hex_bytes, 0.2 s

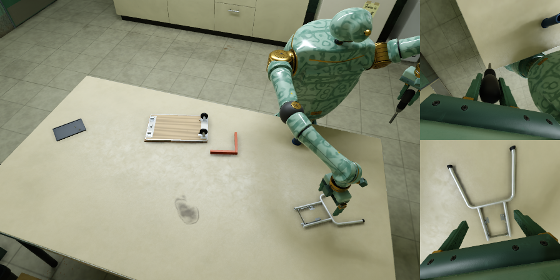R 473 1009 551, 3 100 2, 25 1 -97, 101. L 791 762 870, -1 100 -1, -61 1 79, 34. Base. Camera 1854, 0 76 65, 100 -1 0

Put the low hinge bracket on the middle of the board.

7998468307FB7A77E414C800800800800800800C79800800800
